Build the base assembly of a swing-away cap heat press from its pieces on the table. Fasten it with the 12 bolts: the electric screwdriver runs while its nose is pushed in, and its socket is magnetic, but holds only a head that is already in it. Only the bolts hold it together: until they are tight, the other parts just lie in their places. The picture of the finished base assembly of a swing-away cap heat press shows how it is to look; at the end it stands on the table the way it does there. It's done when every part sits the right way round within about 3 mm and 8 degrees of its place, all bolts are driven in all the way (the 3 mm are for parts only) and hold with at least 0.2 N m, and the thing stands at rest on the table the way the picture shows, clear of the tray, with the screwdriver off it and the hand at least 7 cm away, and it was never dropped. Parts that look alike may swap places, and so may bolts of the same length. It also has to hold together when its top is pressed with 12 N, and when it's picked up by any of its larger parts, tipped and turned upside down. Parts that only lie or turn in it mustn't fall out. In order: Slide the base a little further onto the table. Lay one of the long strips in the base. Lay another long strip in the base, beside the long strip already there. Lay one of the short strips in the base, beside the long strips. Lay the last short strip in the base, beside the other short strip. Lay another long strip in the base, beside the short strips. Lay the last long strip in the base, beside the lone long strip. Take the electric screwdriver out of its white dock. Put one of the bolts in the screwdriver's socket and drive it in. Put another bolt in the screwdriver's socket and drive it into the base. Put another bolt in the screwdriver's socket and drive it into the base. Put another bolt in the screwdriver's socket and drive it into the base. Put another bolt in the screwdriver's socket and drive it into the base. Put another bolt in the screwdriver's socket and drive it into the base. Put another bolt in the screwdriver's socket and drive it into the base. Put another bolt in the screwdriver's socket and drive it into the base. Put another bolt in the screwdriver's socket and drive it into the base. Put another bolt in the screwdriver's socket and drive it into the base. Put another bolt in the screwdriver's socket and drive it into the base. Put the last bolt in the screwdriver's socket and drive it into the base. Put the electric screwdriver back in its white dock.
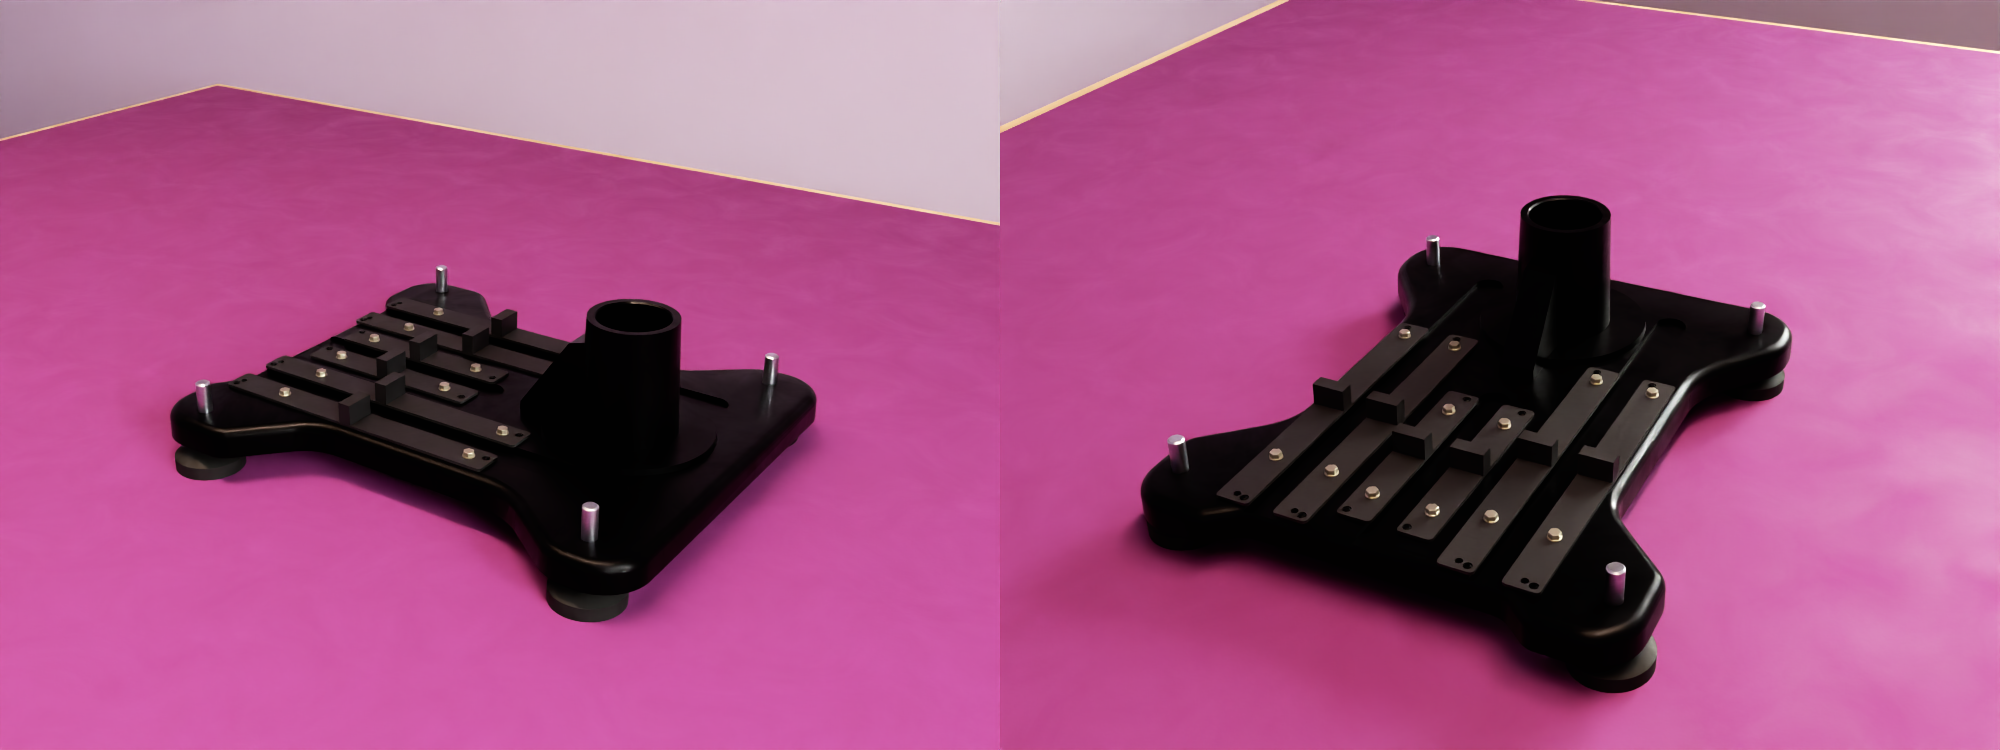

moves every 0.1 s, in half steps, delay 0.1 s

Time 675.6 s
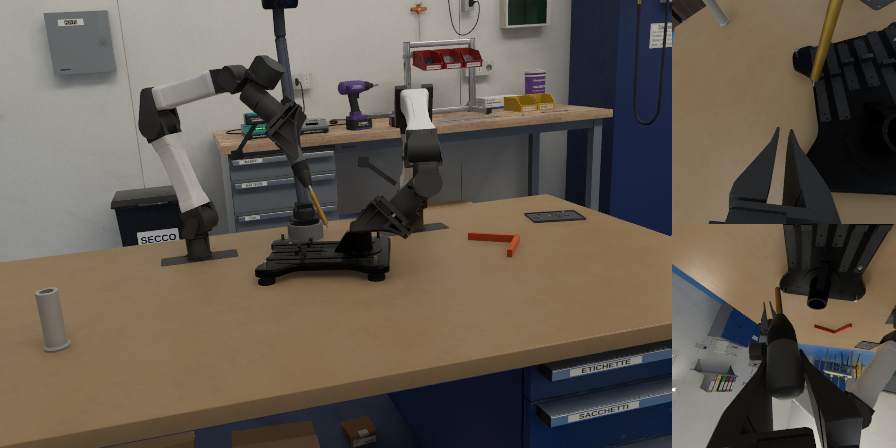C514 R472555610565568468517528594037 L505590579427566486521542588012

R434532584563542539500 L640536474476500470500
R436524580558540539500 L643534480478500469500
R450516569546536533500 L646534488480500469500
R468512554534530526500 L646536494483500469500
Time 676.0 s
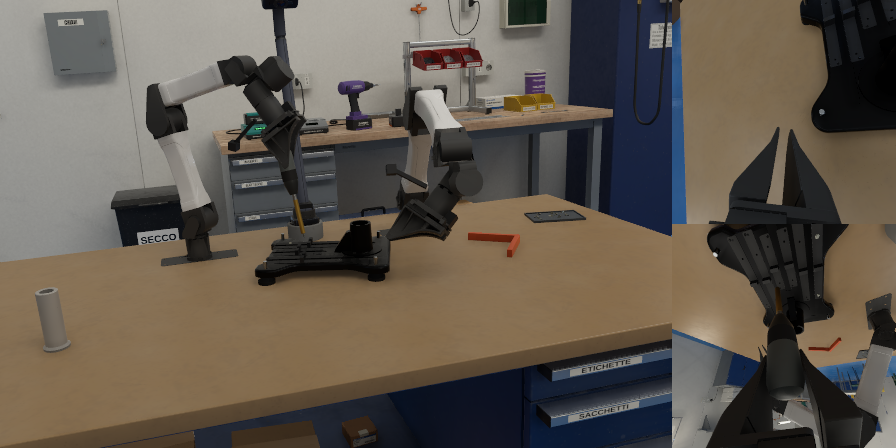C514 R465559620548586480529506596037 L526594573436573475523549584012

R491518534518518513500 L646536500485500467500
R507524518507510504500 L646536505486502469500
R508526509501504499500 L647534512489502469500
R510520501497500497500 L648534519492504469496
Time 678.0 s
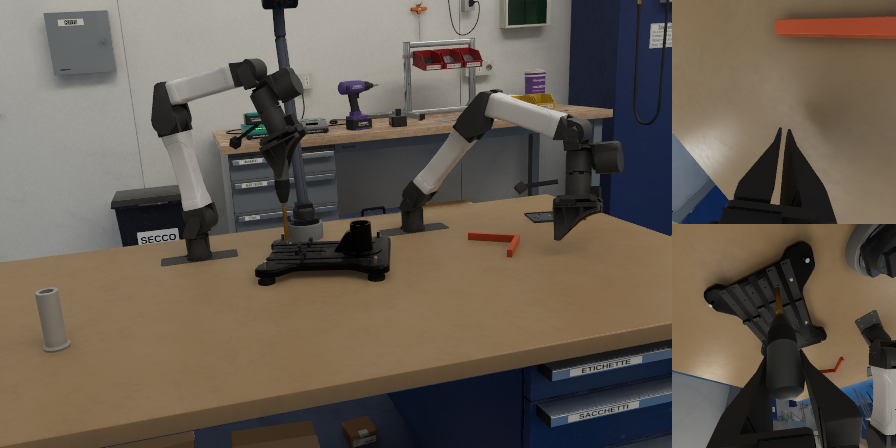C514 R462565627537592487536499593037 L626609606491593465547535581007

L588516618517510483500
L583512624517510483500
L575510628519510485500
L570510631520510486500
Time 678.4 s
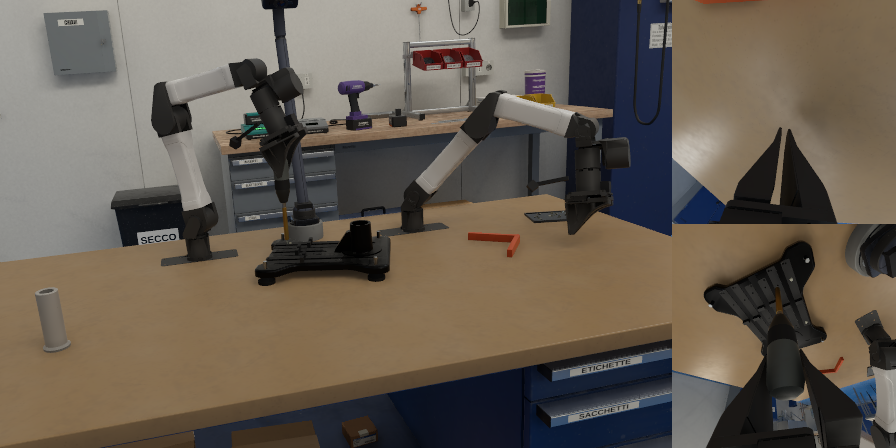C514 R462565627537592487536499593037 L640611622499596471550526582007

L564510633520512489500
L558512636521512490500
L554510638520512492500
L548508640521512493500
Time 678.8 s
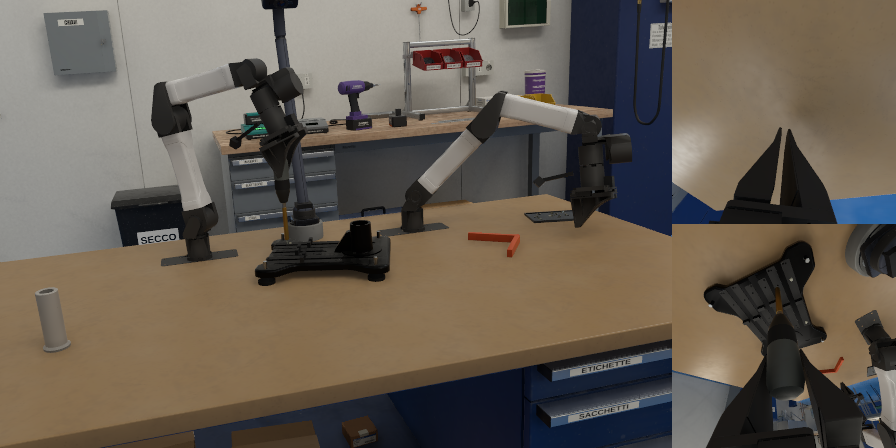C514 R462565627537592487536499593037 L650612641504598478553516583007

L544504642523512495500
L539500645521510496500
L531500649521510499500
L524502647520510500500
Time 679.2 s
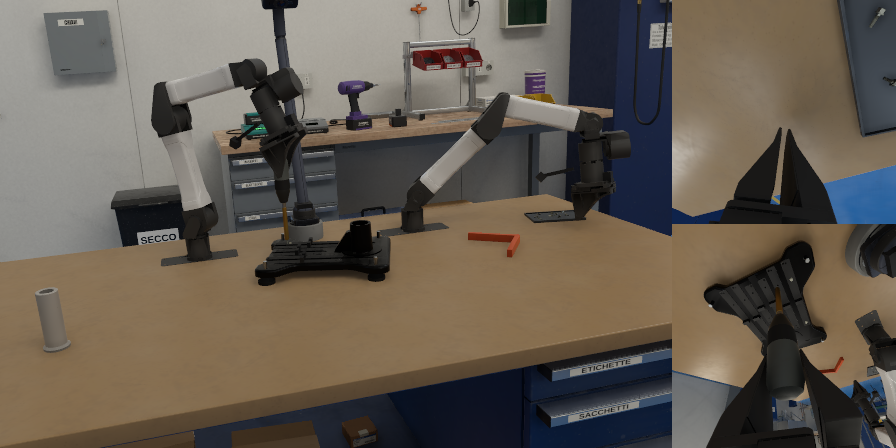C514 R462565627537592487536499593037 L658612661508599487554507584007

L517504637517508500500
L512508620516506502500
L511512596511504500500
L511516568508502500500
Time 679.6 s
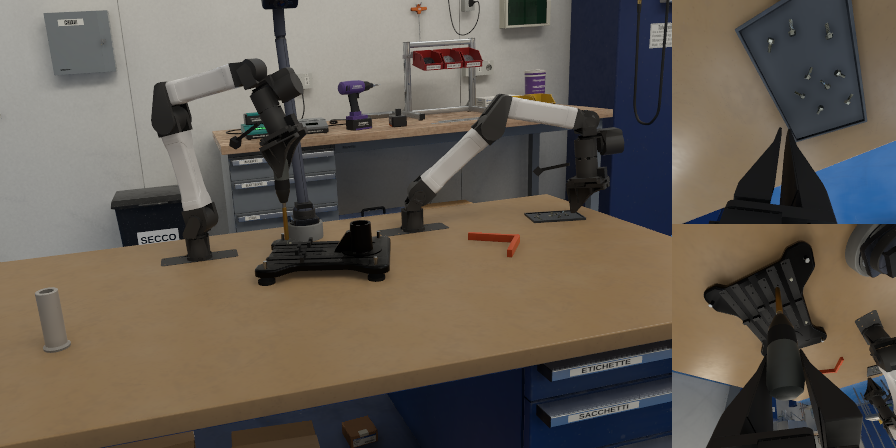C514 R462565627537592487536499593037 L661613681509599494555500584007

L507516544506500500500
L504514524503500500500
hold
hold
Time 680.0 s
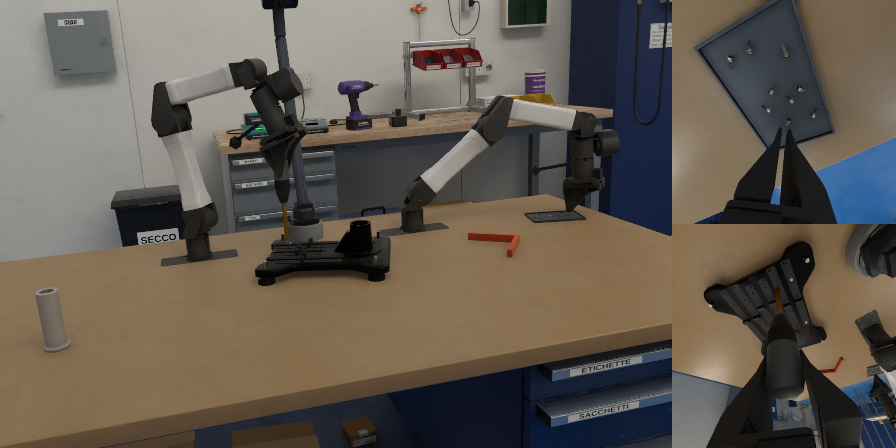C514 R462565627537592487536499593037 L662614688509600496554499584007

hold
hold
hold
hold
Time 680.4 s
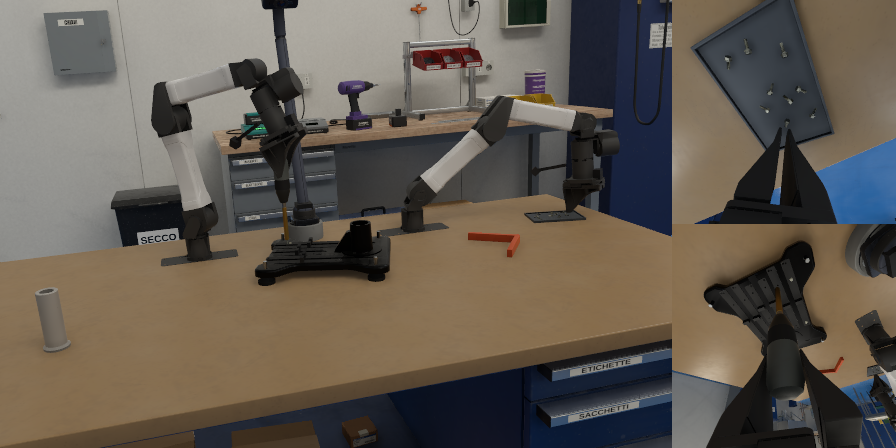C514 R462565627537592487536499593037 L662615688509600496554499584007

hold
hold
hold
hold
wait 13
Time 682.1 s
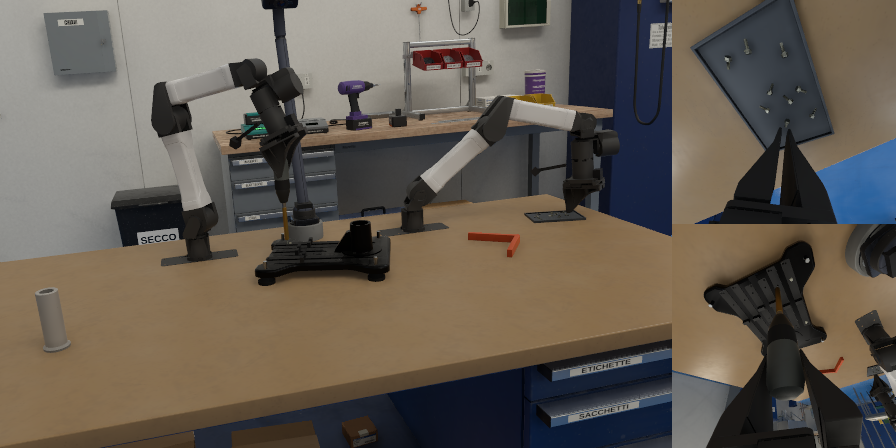C514 R462565627537592487536499593037 L662615688509600496554499584007

hold
hold
hold
hold
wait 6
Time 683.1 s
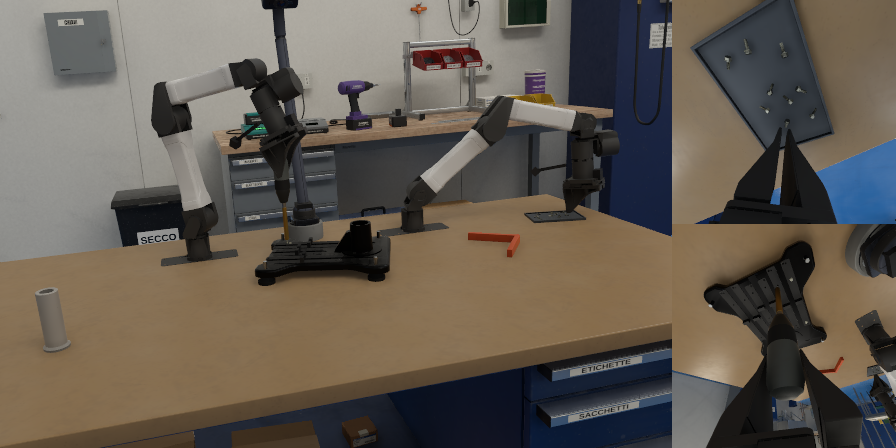C514 R462565627537592487536499593037 L662615688509600496554499584007

hold
hold
hold
hold
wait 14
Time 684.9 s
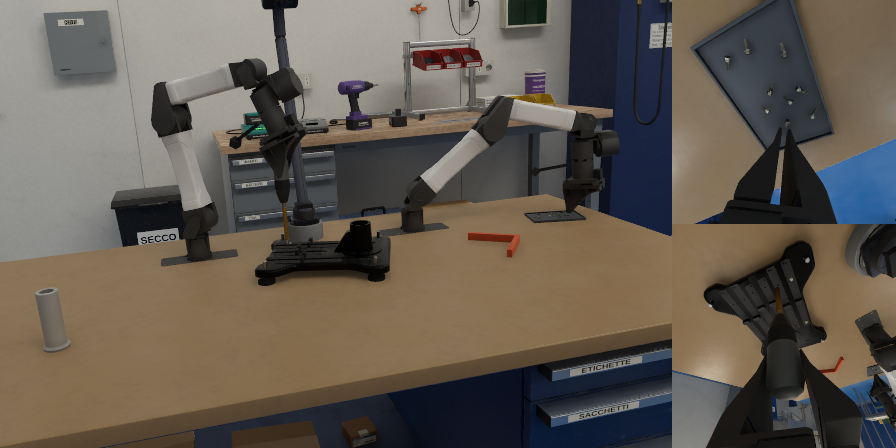C514 R462565627537592487536499593037 L662615688509600496554499584007

hold
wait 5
R510496496 L507504501500500497500
R511498497497500494500 L510504499
R511500497 L511506497500500494500
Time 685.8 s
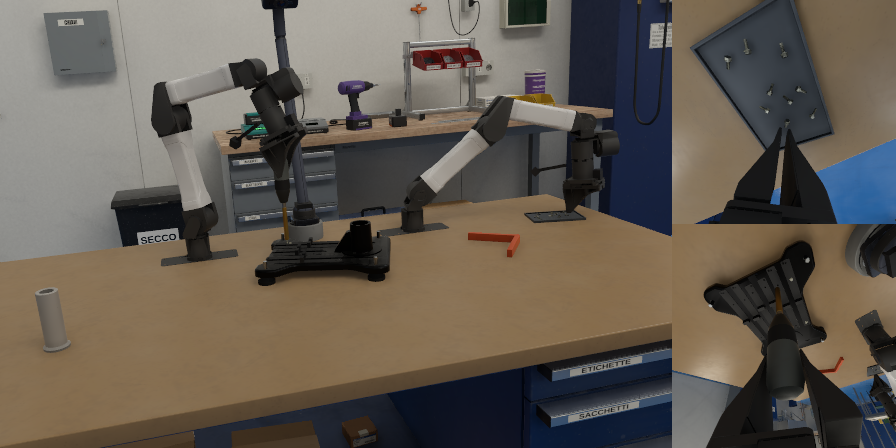C514 R462565627537592487536499593037 L662615688509600496554499584007

R513502499499500496500 L511508497
R513504499 L509510497
R511504497499500496500 L507510499
R513504496 L504512499
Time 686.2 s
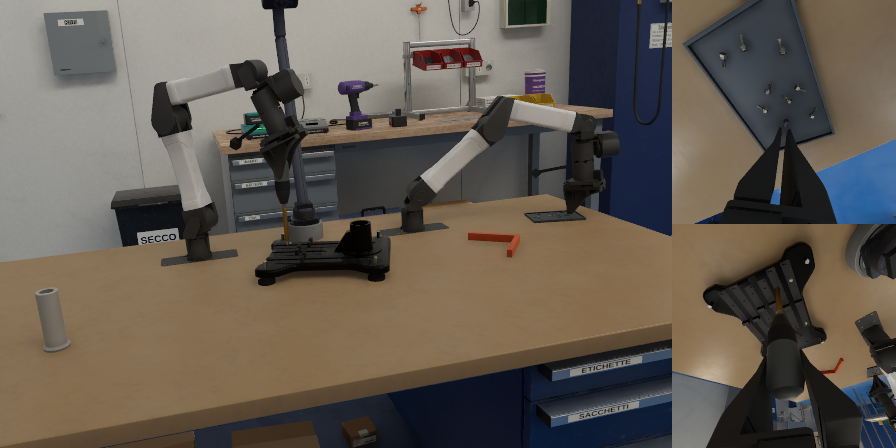C514 R462566627536592487535499594037 L663616688510599496554498584007

R511502494 L501510501
R511502494 L501506501
hold
R510500496 L503502500500500500500
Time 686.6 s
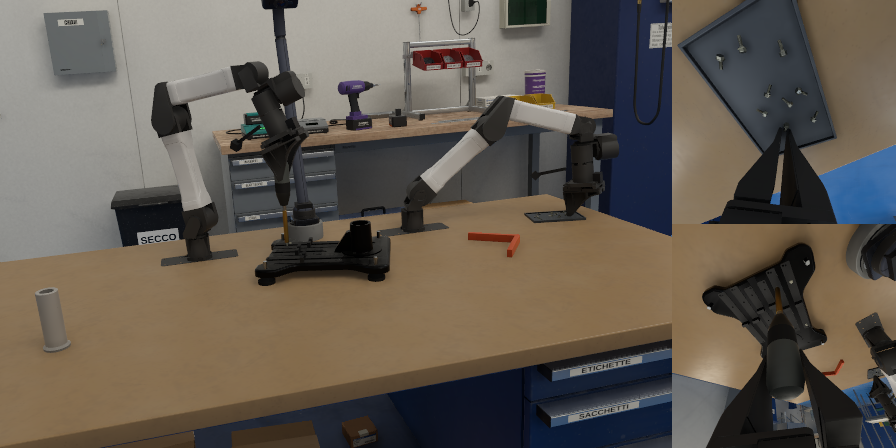C514 R462567627535593487536499593037 L663617688510599496554498584007

R511498494
R513498496
R513498496
R513498496
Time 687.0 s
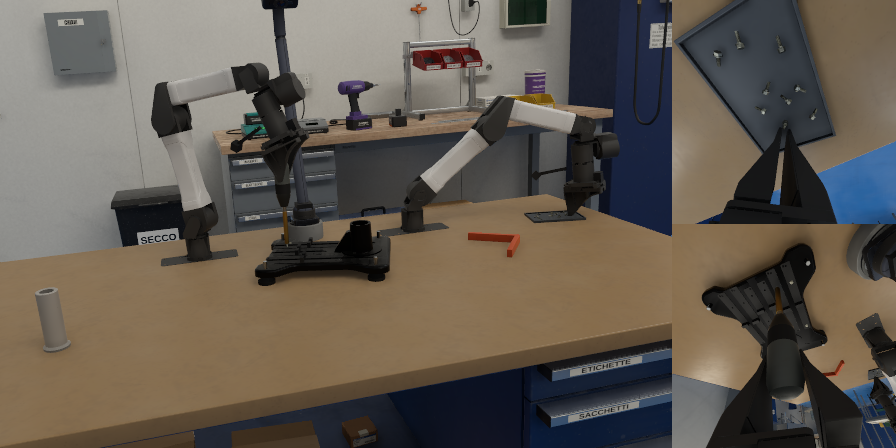C514 R462568627536593487536499593037 L663617688511599496554497584007

R513498496
hold
R514498497
hold
hold
R516498496
hold
R516498496499500493500
hold
R517498494
R517498494497500491500
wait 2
R520496494
hold
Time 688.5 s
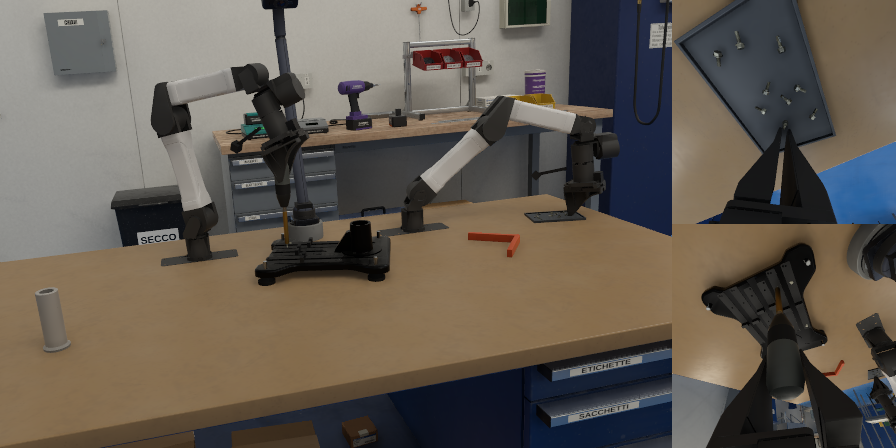C514 R462568627536592487535499594037 L663617688511599496554497584007

hold
R521498493
R521498493497500491500
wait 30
R513494496499500493500 L496500499
R504492499499500496500 L496496499
R501490501500500497500 L494494497
R501488501 L494492497500500503500
R501488501500500497500
L497494497
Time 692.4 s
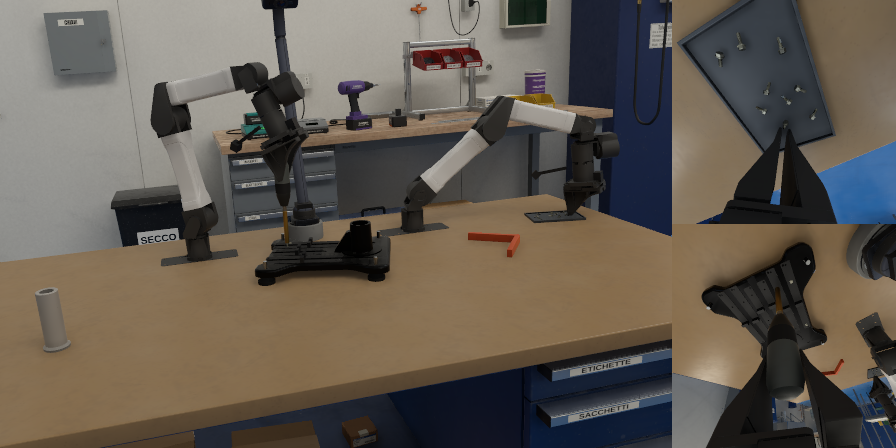C514 R462567627536592487535499594037 L663616688511599496554498584007

R506494500499500496500 L500500497500500500500
R509496497 L504504499
R511498497 L503510500
R511500497 L501512501
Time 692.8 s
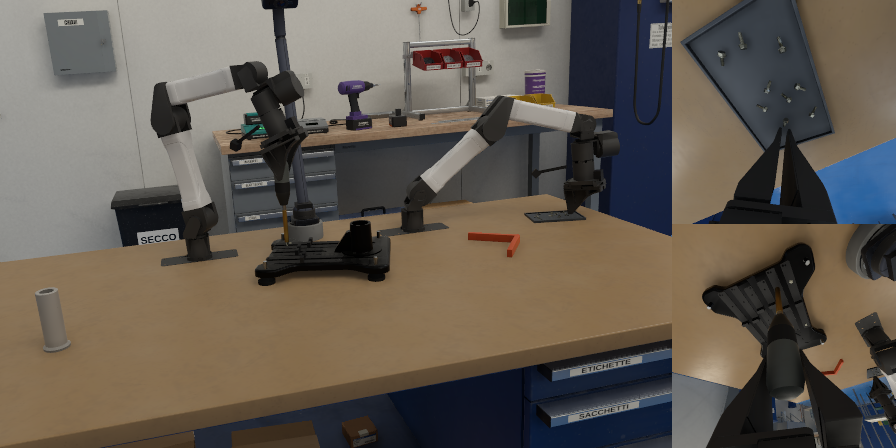C514 R462567627536592487535499594037 L663616687511599496554498584007

R511502497 L500512500
R511504497 L500510500
hold
R513500496
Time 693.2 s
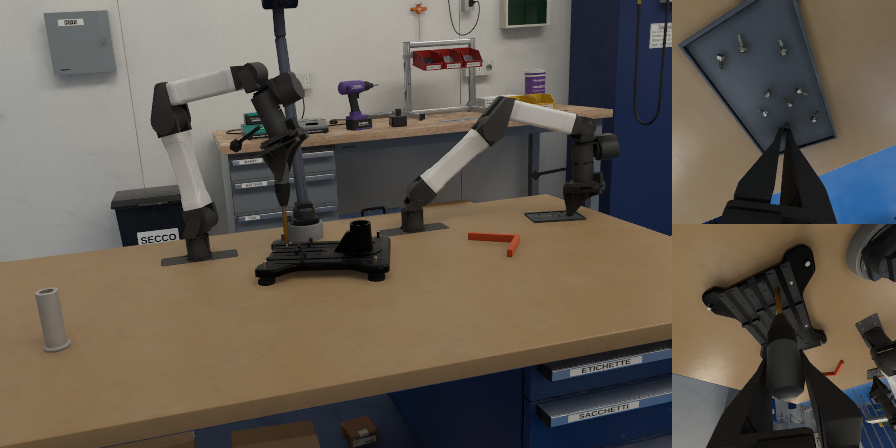C514 R462568627536593487535499594037 L663617688510599496554498584007

hold
R514498494
hold
R516498496
R518500496
hold
R517498494497500491500
R517498494
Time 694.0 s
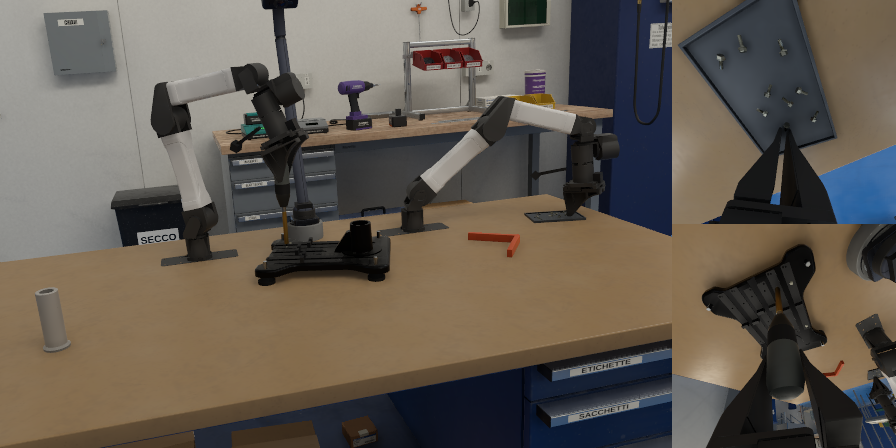C514 R462568627535593487535499594037 L663617688510599496554498584007

R518498493
R518496493
hold
R521496493
hold
R523496495
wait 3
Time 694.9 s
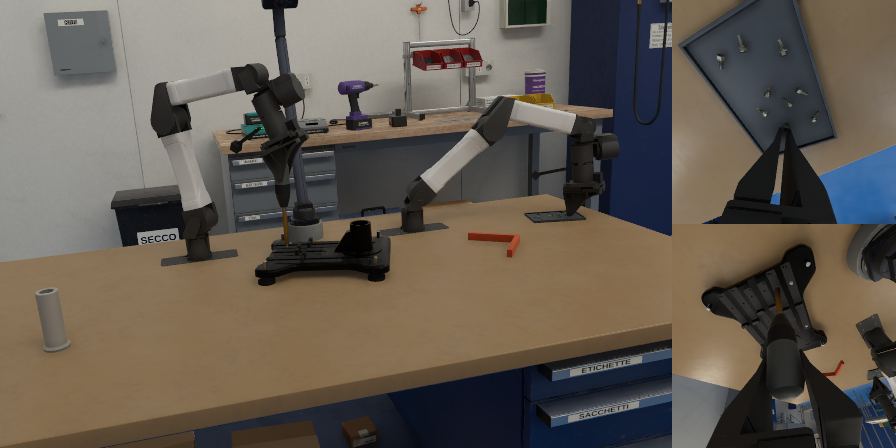C514 R462568627536593487535499594037 L663617688510599496554498584007

hold
hold
R523496495497500489500
hold
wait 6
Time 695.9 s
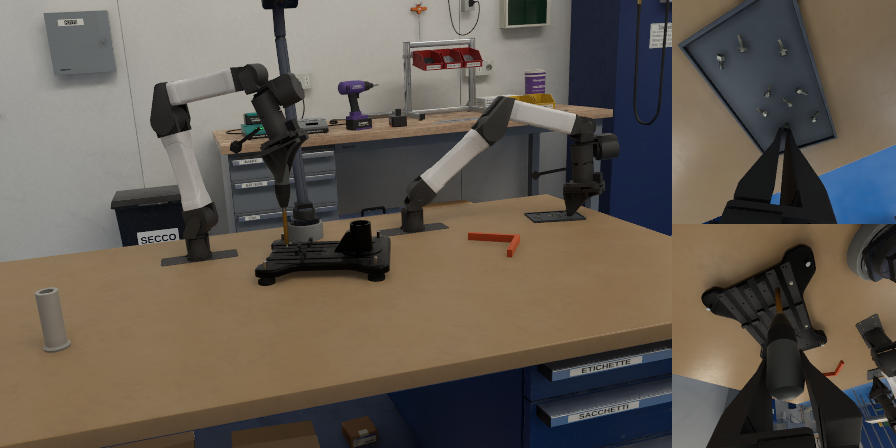C514 R462568627536592487535499594037 L663617688510599496554498584007

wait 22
R521496493497500491500 L504502499499500499493
R511494497497500494500
R501492499500500497500
R500488500
R501488499
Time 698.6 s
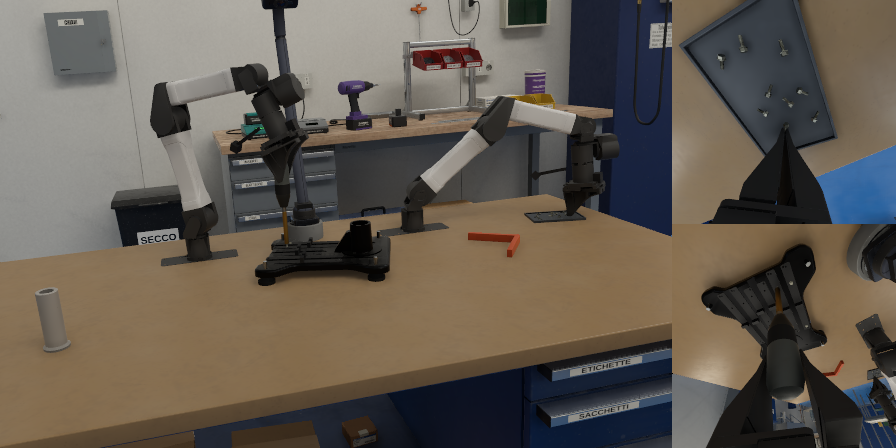C514 R462568627536592487535500594037 L663617688510599496554498584001

R503488500499500496500
R507490499500500494500
R510494499499500493500
R514496497
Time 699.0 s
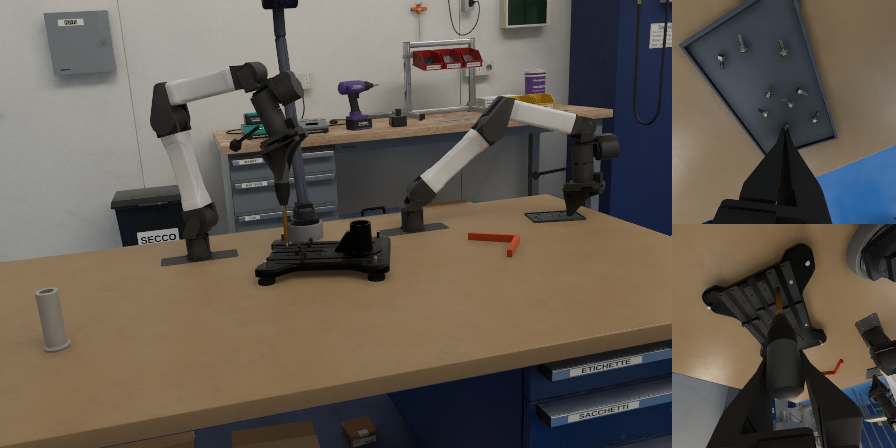C514 R462567627536592487535499594037 L663617688510599496554498584001

R514498497
R514502497
R514502497
R514502497
hold
R514498494
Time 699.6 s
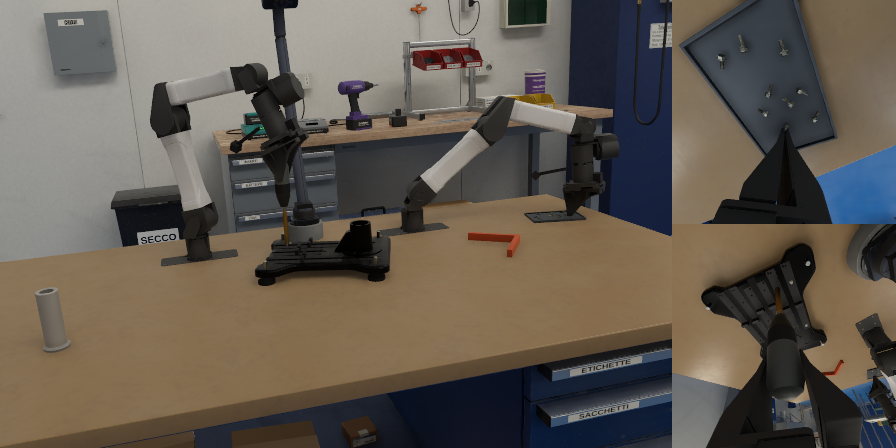C514 R462568627536592487535499594037 L663617688510599496554498584001

R516498496
hold
hold
R517498494
hold
hold
R518500496
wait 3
R518498496
R518498496497500491500
hold
R520496494
hold
R521494493
hold
R521496493497500491500
hold
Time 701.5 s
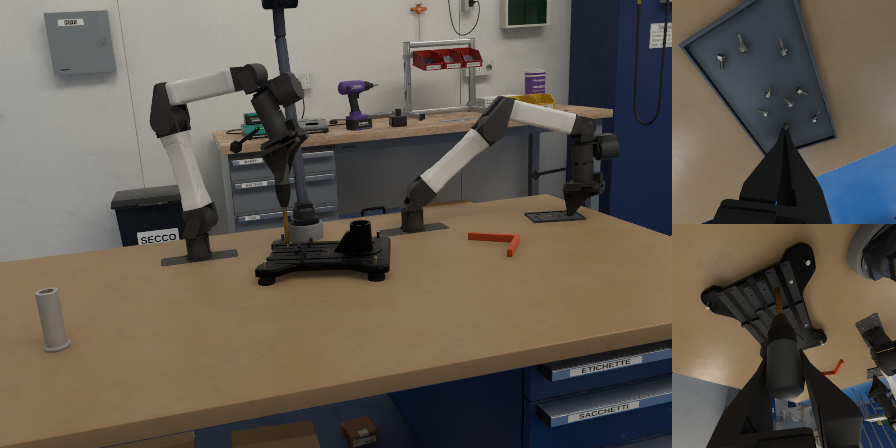C514 R462568627537592487535500594037 L663617688510599496554498584001

hold
hold
R521496496
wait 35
R517496494 L500492494500498500500
R510498496499500496500 L493476487497494503500
R506498497 L493464465491490503500
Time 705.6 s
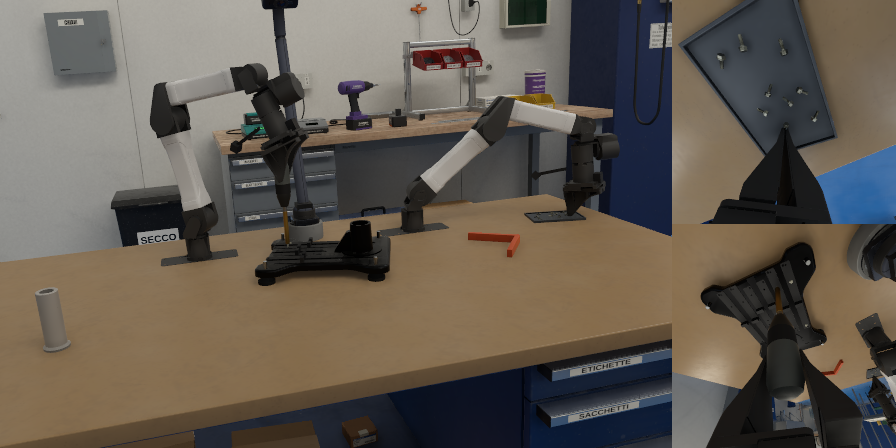C514 R462568627537592487535500594037 L663616687511599496554498584001

R501502499499500499500 L493460431486486503500
L489468395480484503500
L485482366477482503500
R504502499 L478492353476482504500
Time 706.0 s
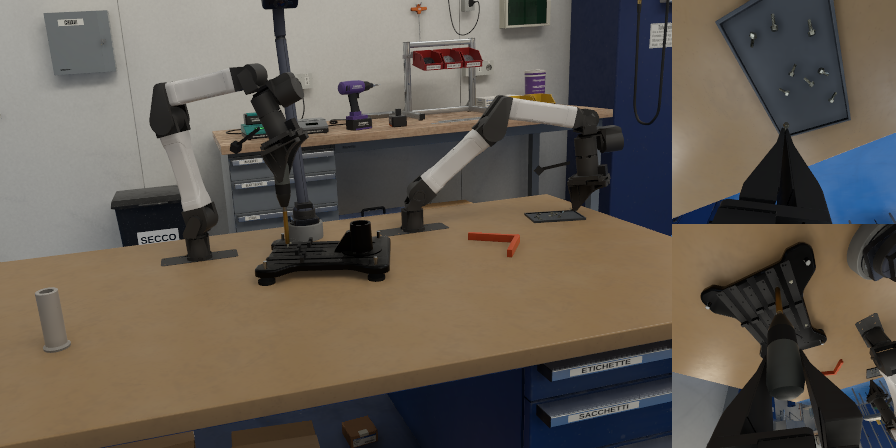C514 R462568627537592487535500594037 L663612676511599491551502586001

R509500497500500497500 L476492350475482505500
R511502497499500496500 L471492351475484505500
R513502496 L466490351475484505500
R516502496 L456490353476486507500
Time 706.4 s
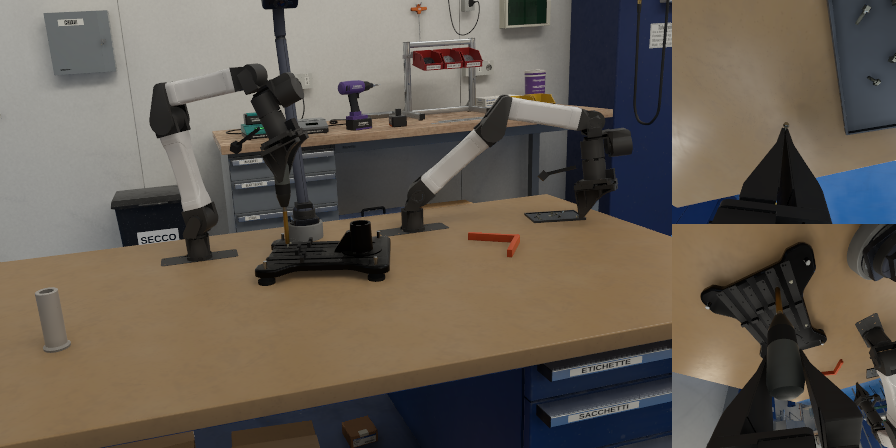C514 R462568627537592487535500594037 L658611655508598481547513587001

L447490355476486510500
L440490357477486511500
R514500494499500493500 L436490358477486514500
L430488361477486514500
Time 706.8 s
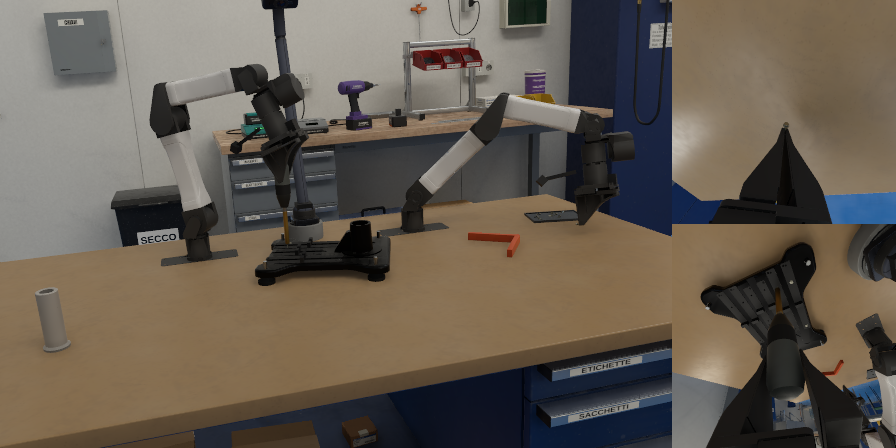C514 R462568627536592487535500594037 L648611632503596472543524587001

R514500494499500493500 L425486364479486515500
L418484368480486517500
R517500494 L415480371481486518500
L410478375481486521500
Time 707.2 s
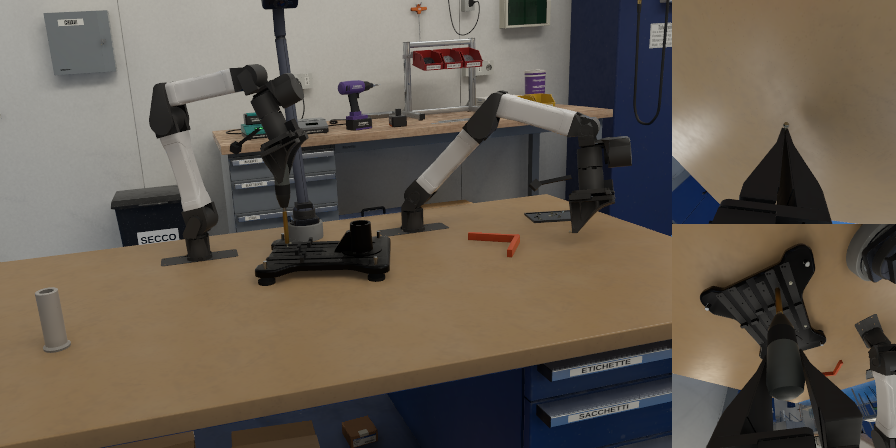C514 R462568627537592487535499594037 L637610616497594466539533586001

L405478380483488522500
L399476386484488524500
L393474392486488525500
L392472396487488527500
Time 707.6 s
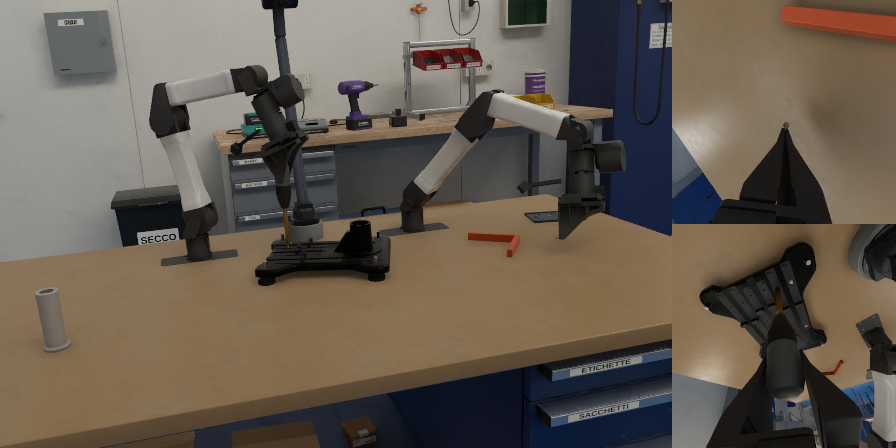C514 R462569627537592487535500594037 L622608599488591460533541585001

L388470400488490528500
L382470403490490530500
L376470409491490531500
L372472416494490531500
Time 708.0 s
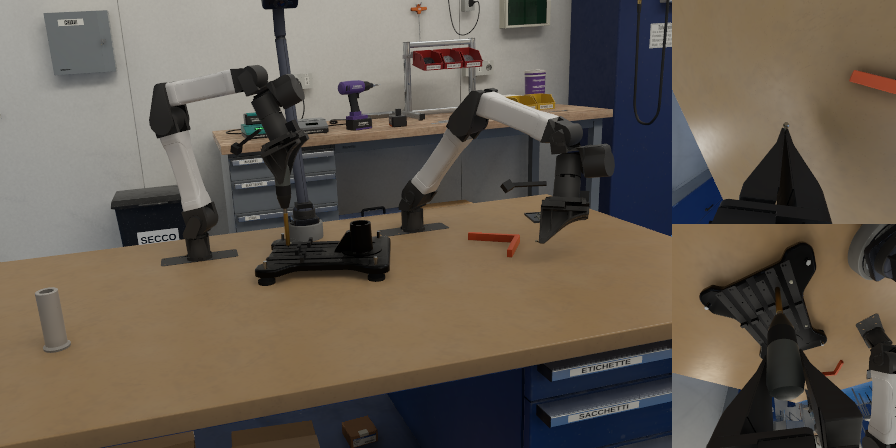C514 R462569627537592487535500594037 L602605584476587457525548584001

L369472424496490532500
L368470431497492534500
L365468437497492534500
L362468442500492534500
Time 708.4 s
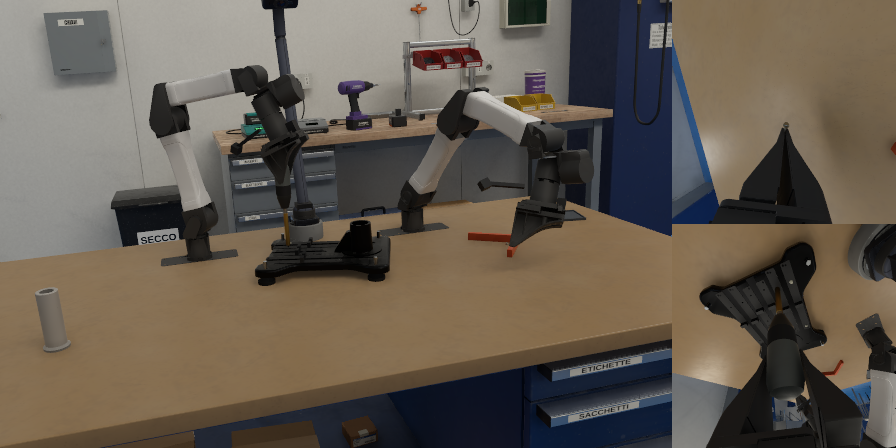C514 R462569627537592487535500594037 L581602575464583457518551584001

L358466449503494534500
L355462455505494537500
L356460462508494537500
L356456471511494537500
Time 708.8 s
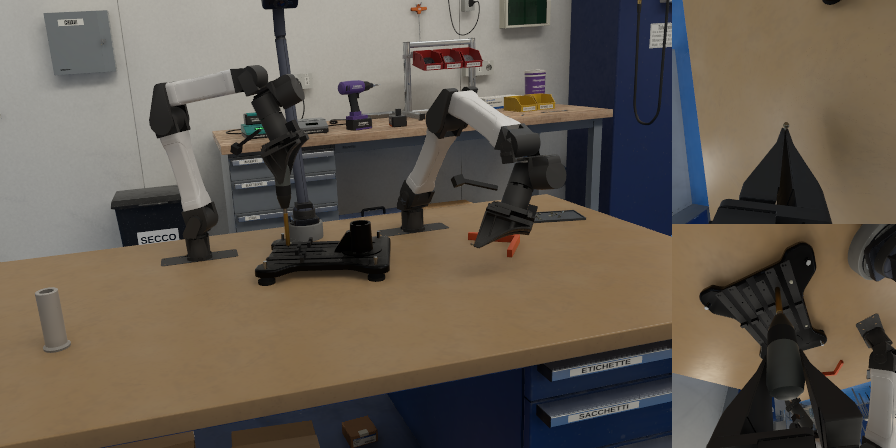C514 R462569627537592487535500594037 L562599570453579460512551585001

L354456478511496537500
L354460486514496537500
L356464496517498537500
L359466505520500534500
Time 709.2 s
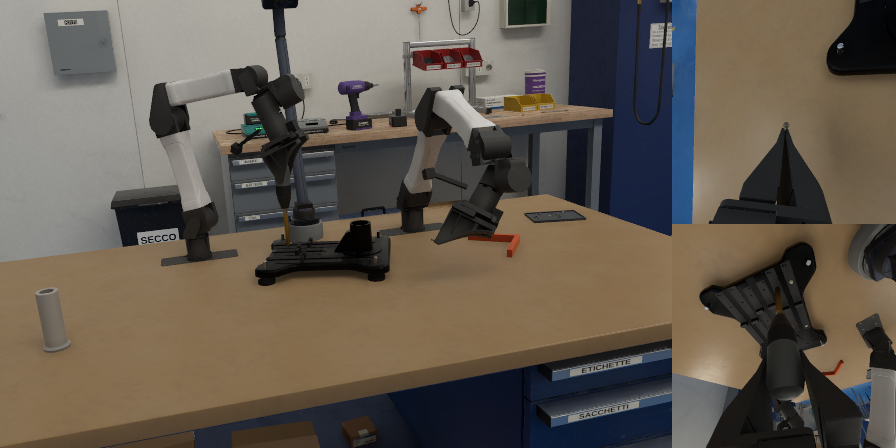C514 R462569627537592487535500594037 L540595569441573466505546589001

L363466509521502533500
L373466513520504528500
L387470516515504524500
L412478516511504517500
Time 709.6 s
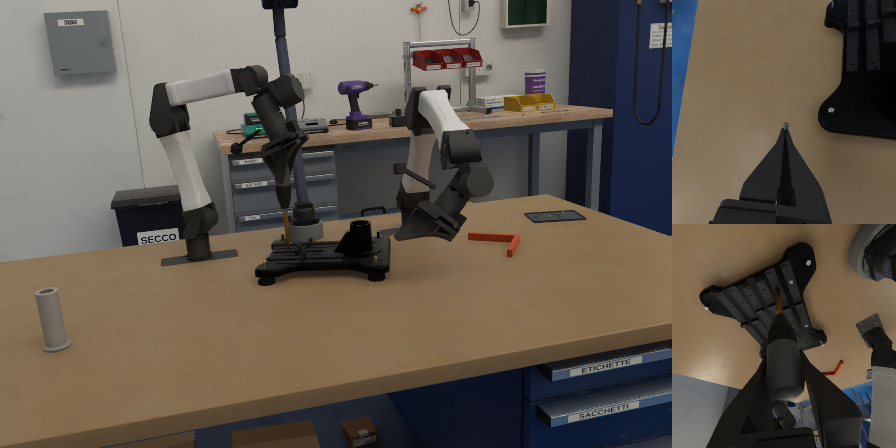C514 R462569627537592487535500594037 L521592572431568475504538593001

L440484514506504511500
L467488507503504506500
L484490501500502503500
hold
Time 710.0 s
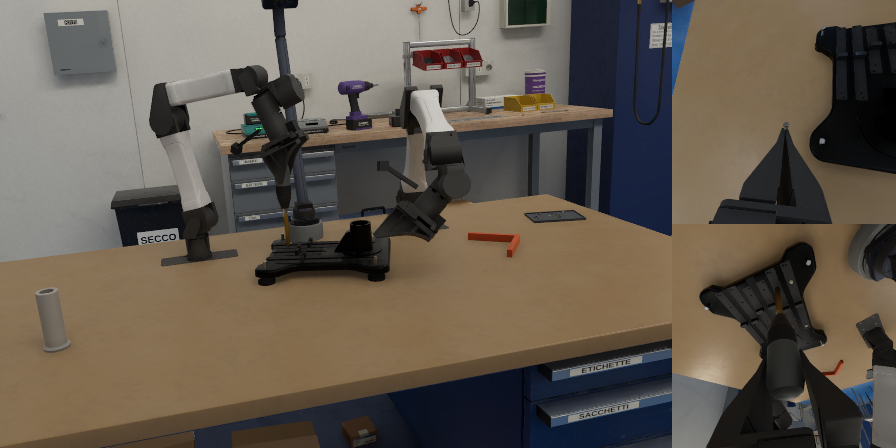C514 R462569627537592487535500594037 L513591573428566479505535594001

hold
L497494500
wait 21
R511498497499500496500
R509500497
R506506500500500497500
R501510501501500499500
R500514503503500500500
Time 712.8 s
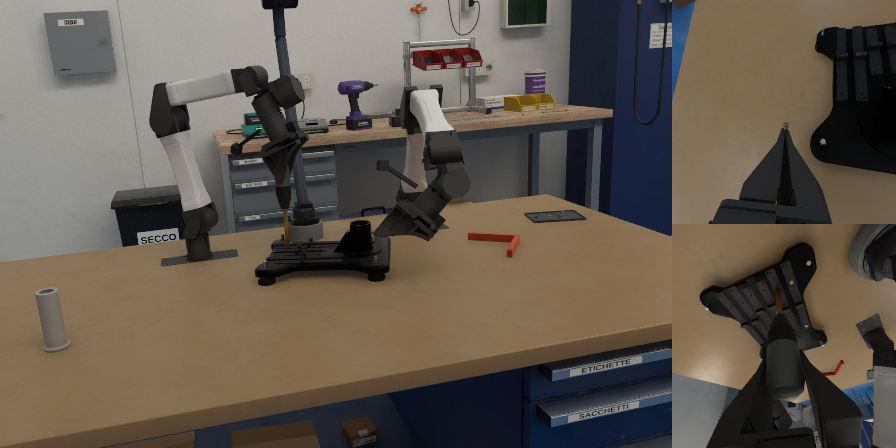C514 R462569627537592486535500594037 L513591573428566479505535593001

R497516503504500501500
R497516503504500504500
R496514504
hold
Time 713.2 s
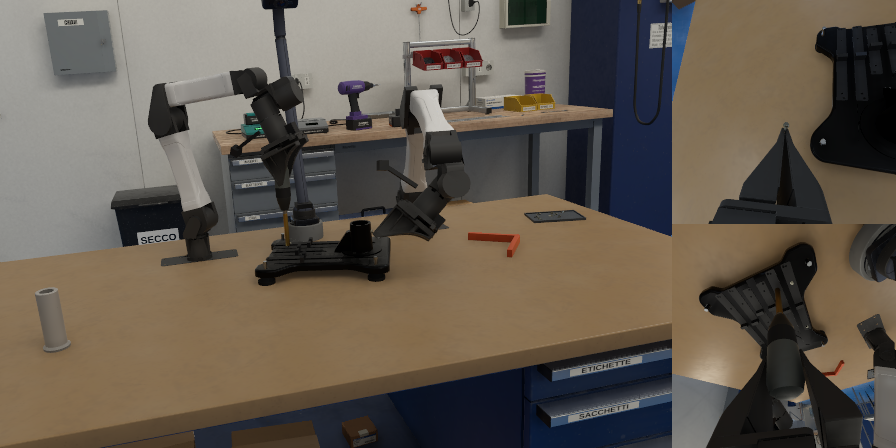C514 R462570627537592487535499594037 L513590573428566479505535593001

hold
hold
hold
hold
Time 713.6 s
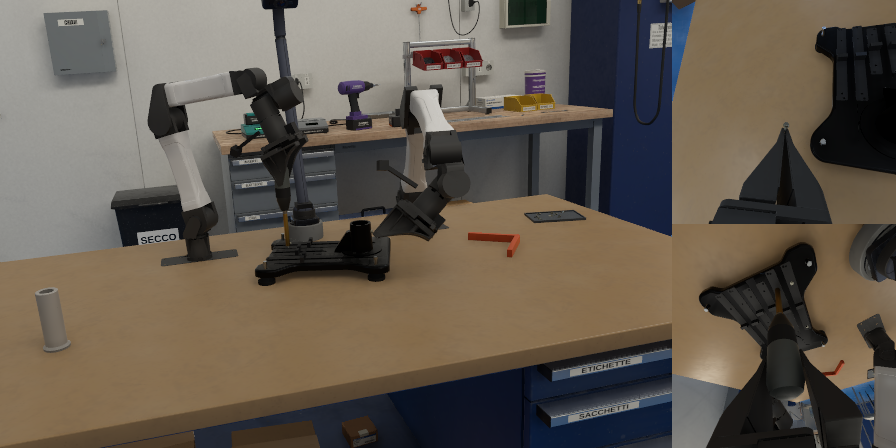C514 R462571627537592487535499594037 L513590573428566479505535593001

hold
hold
hold
hold
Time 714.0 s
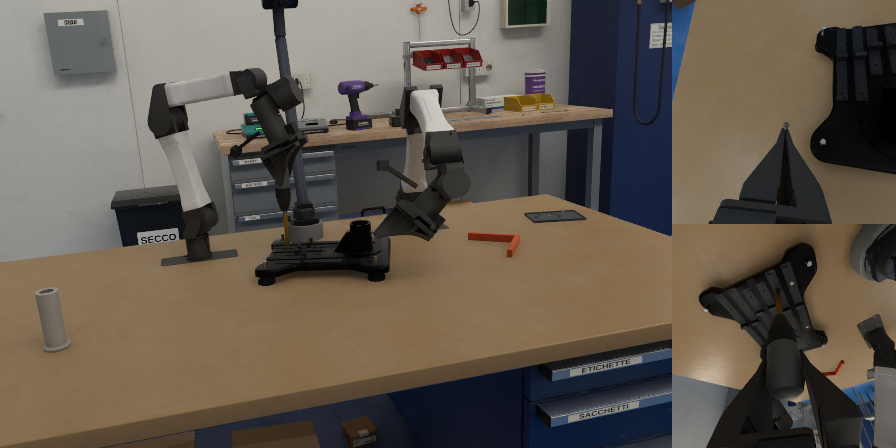C514 R462571627537592487535499594037 L513590573428566479505535593001

hold
hold
hold
hold
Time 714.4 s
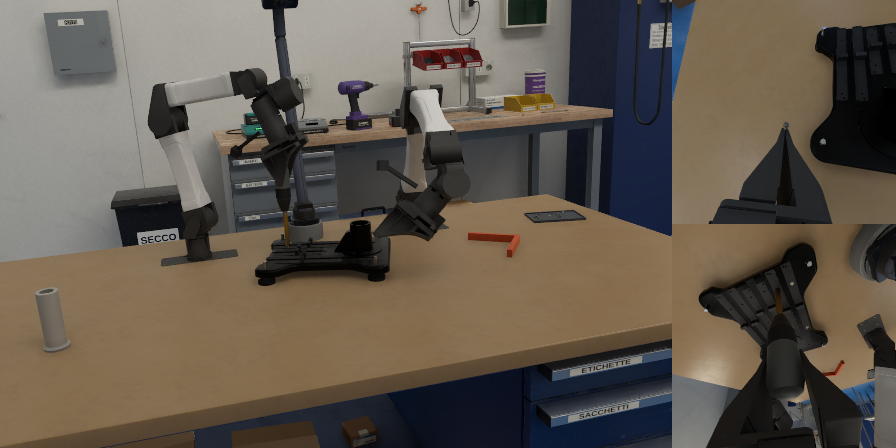C514 R462571627537592487535499594037 L513590573428566479505535593001

hold
hold
hold
hold
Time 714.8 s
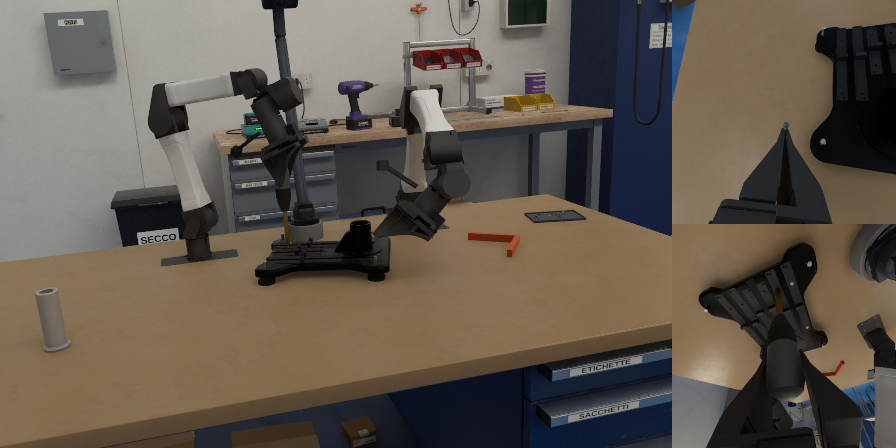C514 R462571627537592487535499594037 L513590573428566479505535593001

hold
hold
hold
hold
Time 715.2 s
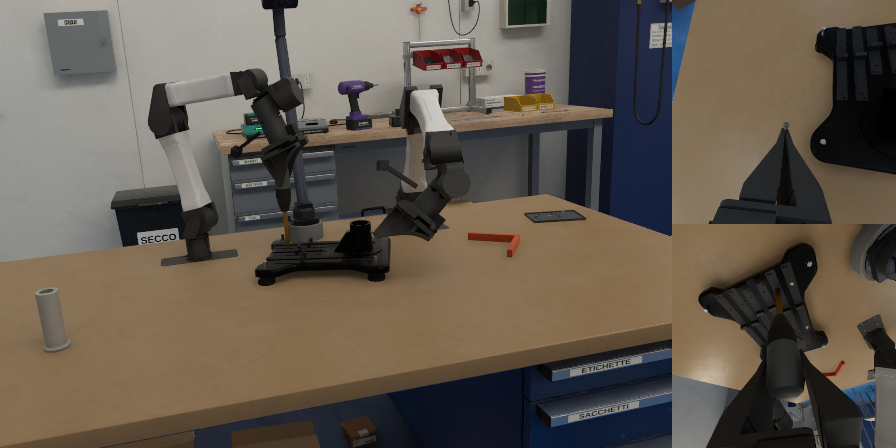C514 R462571627537592487535499594037 L513590573428566479505535593001

hold
hold
hold
hold
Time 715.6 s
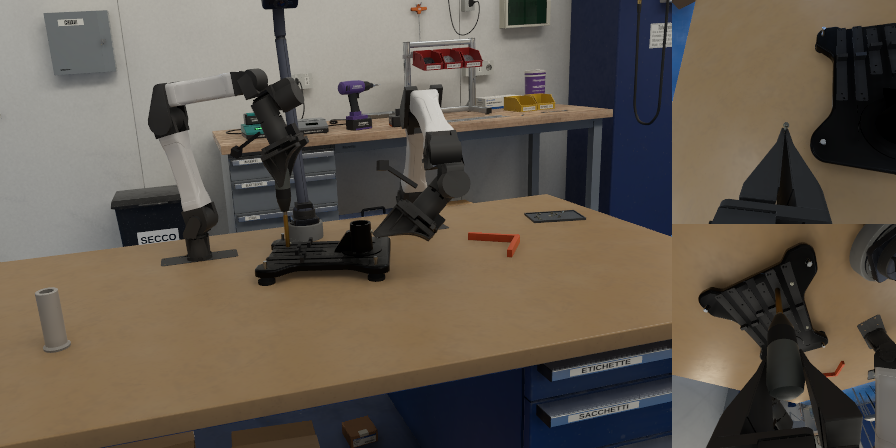C514 R462571627537592487535499594037 L513590573428566479505535593001

R496508504
hold
hold
hold
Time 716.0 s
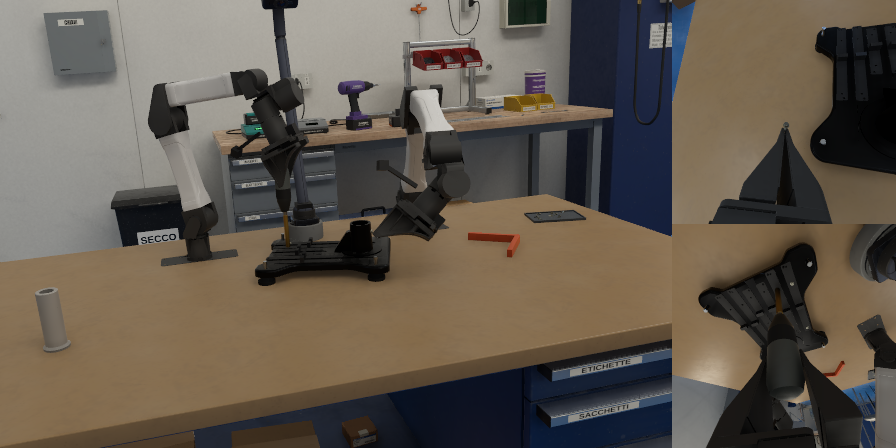C514 R462571627537592487535500594037 L513590573428566479505535593001

hold
R496508504504504504500
hold
hold
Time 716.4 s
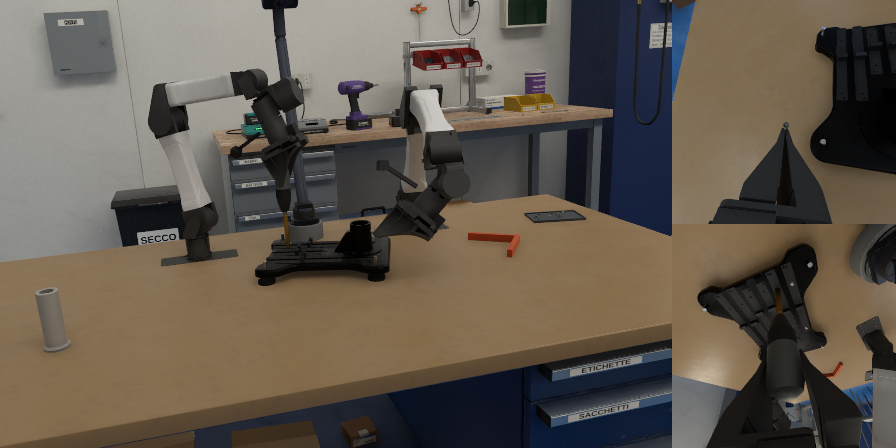C514 R462571627537592487534500594037 L513590573428566479505535593001

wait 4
R496502504 L494494500
R494488503501506501500 L483494506499504501500
R499470496499512499500 L467494512499508501500
R509452477489526491500 L447494524500514503500
R524438459482542481500 L432494533501518501500
